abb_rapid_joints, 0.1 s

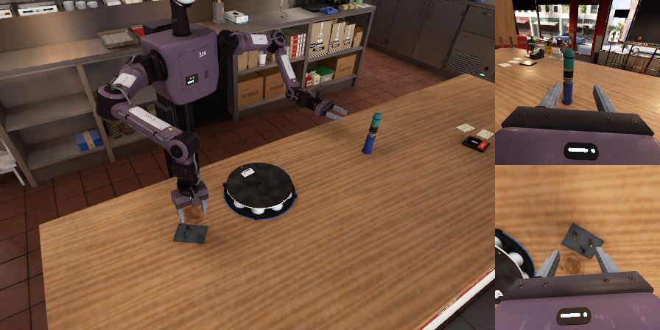R joints 98 48 -112 69 -76 11 -53, 564 -381 116, 1 0 -100, -27 -96 0, 70. L joints 56 80 -103 95 44 -21 -97, 602 482 168, 98 15 -9, 15 -99 1, 62. Torso joints 697. Base. Camera 1197 -748 928, -55 54 -64, 70 71 0
T_ROB_R: MoveAbsJ [98.4,48.5,-112.5,69.3,-76.2,10.7,-53.5], vmax, fine, tool0;
T_ROB_R: g_MoveTo 69.9;
T_ROB_L: MoveAbsJ [56.3,80.2,-102.5,94.9,43.5,-20.8,-97.4], vmax, fine, tool0;
T_ROB_L: g_MoveTo 62.1;
Set_torso [697.1];
Set_base [0.0,0.0,0.0];

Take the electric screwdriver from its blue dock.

T_ROB_R: MoveAbsJ [98.4,48.4,-112.5,69.2,-76.2,10.7,-53.5], vmax, fine, tool0;
T_ROB_L: MoveAbsJ [56.7,79.2,-101.9,92.4,42.0,-20.0,-96.0], vmax, fine, tool0;
